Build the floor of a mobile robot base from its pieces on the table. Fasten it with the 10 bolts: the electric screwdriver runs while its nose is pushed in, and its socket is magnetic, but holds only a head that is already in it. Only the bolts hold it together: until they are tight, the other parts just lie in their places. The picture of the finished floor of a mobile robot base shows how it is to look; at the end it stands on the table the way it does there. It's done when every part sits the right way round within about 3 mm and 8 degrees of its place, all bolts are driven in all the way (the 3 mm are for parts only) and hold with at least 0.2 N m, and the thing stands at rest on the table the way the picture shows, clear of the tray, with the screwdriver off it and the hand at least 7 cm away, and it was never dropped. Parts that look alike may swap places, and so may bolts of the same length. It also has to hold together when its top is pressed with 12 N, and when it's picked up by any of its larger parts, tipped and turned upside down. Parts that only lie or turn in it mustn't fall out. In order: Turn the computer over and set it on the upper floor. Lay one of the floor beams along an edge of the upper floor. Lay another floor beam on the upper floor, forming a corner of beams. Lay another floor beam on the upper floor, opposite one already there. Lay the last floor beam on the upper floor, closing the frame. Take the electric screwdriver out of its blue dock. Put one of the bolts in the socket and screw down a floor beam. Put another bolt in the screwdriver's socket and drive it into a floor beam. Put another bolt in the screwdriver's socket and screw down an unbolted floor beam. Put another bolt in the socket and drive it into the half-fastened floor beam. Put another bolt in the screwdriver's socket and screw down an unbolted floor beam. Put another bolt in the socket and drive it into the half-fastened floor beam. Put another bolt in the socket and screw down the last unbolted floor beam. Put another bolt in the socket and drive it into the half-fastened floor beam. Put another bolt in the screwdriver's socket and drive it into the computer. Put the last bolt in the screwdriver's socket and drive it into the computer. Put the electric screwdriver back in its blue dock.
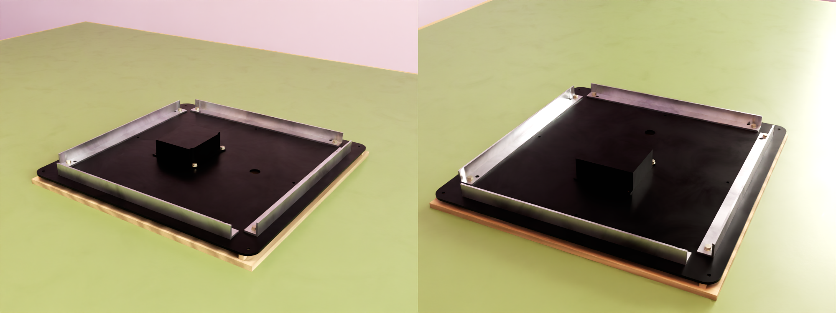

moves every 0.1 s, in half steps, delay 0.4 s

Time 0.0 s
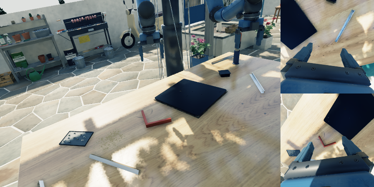C529 R501579471500600500600500497094e500545547 L625585479500600500600500498094e614551554

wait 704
B500499501
B501496508
B503490521
B506482535
B508476547
R495502498 B509471557
B511468565
B512466570
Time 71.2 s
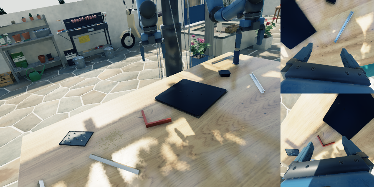C529 R504579470499600500600501500094e500545545 L628585481500600500600500501094e614551556

B512465572
B512465570
B511467566
B510471559
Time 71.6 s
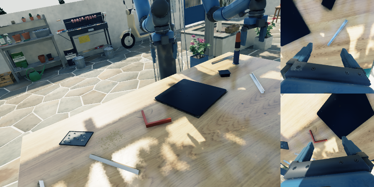C529 R521579458500600500598500520094e503545529 L639585493500600500598500520094e611551565

B508476549
B506482537
B503488525
B501495511
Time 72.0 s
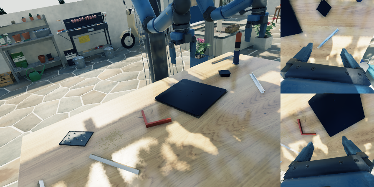C529 R541579449499600500592500540094e508545516 L650585509500600500591500541094e607551573

L501498504
hold
hold
hold
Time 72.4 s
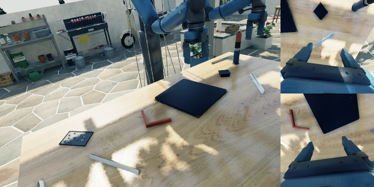C529 R551579446499600500587500549094e511545511 L653585516500600500587500549094e605551575

hold
hold
hold
hold
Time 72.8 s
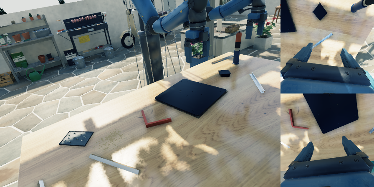C529 R552579447499600500587501549094e511545511 L654585518500600500587500550094e605551576

hold
hold
hold
hold
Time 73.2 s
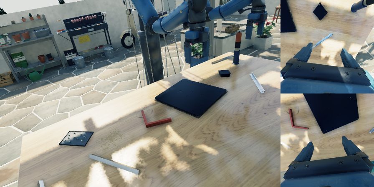C529 R552579446499600500587500549094e511545511 L653585517500600500587500549094e605551576

hold
hold
hold
hold
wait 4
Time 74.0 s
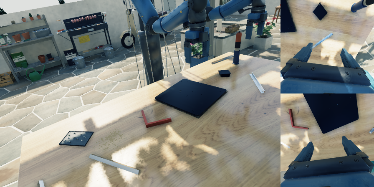C529 R552579447499600500587500549094e511545511 L653585517500600500587500549094e605551576

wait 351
L496504501500502500500
L491512505499504498500
L484524510497510499500
L473538518500516500500
L462554524503522501500
L456566526501526502500
L453572528500528500496
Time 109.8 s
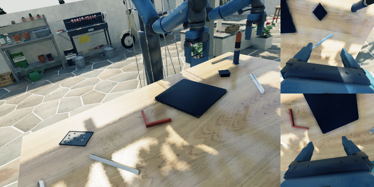C529 R552579447499600500587500549094e511545511 L652587518501600499588499547094e603553578

L450574531500530500500
L450574531500530500500
L450574533500530500506
L450574533500530500500
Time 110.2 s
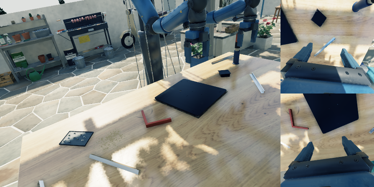C529 R552579447499600500587500549094e511545511 L645598522500600500594500533094e597557584

L450574531500530500500
L454570527500528500500
L464564524498520501500
L476552517498512501496
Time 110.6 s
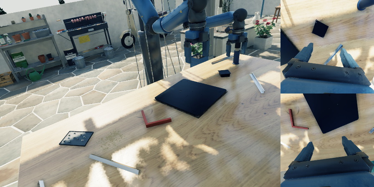C529 R552579447499600500587500549094e511545511 L632616530500600500600500508090e586562597

L490538508500506500500
L498522501
L500508500500500500506
hold
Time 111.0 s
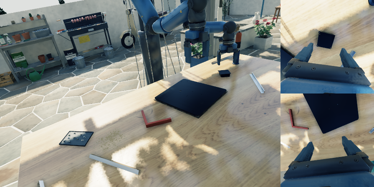C529 R552579447499600500587500549094e511545511 L623632536500600500599500489090e581564603

hold
hold
hold
hold
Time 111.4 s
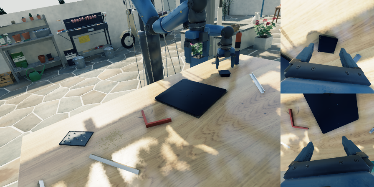C529 R552579447499600500587500549094e511545511 L623636536500600500599500488086e581564603

hold
L500500500
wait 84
L500506500
L502516499
L502524499500502500500
L502530499
L502530499
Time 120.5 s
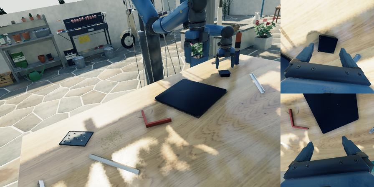C529 R552579447499600500587500549094e511545511 L623636536500600500599500488086e581564603

L500528500
L500524500
L500520500
L500514500
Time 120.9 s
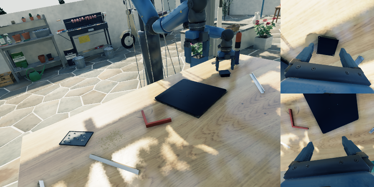C529 R552579447499600500587500549094e511545511 L623642536500600500599500487086e582563601

hold
hold
L498498501500500500460
L499500503500500500460
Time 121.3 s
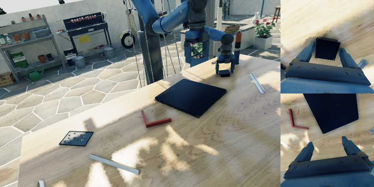C529 R552579447499600500587500549094e511545511 L623647536500600501599500487086e583563600

L501500502500500500460
L500500500500500500460
L500498500499500498460
L500498500500500500490
L500498500500500500490
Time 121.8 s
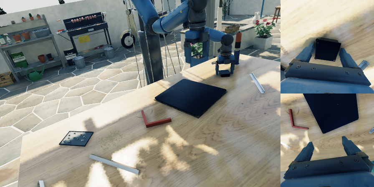C529 R552579447499600500587500549094e511545511 L623648536500600500599500487075e583563600

L500498500500500500490
hold
hold
hold
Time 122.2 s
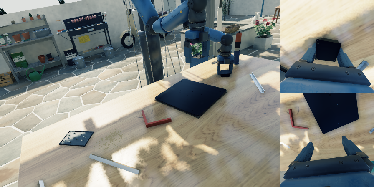C529 R552579447499600500587500549094e511545511 L623648536500600500599500487067e583563600

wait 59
R501506508502498495500 L500490500
R504512518505496490500 L502478499
R505526538513490483500 L500454500
R509540561525484474500 L497436499498500501500
R511550579537482467500 L485430495495508508500
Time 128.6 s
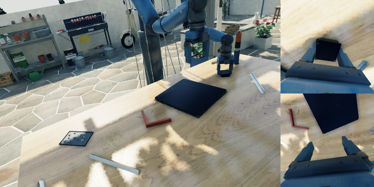C529 R552580447501600501587499550094e511545511 L623647536500600500599500487067e583563600

R512552591546480462496 L471432489492516518500
R516550596546482456500 L454444478484526533500
R517546594546490450500 L436458470477538547500
R517538594544498444506 L426464467470542553500
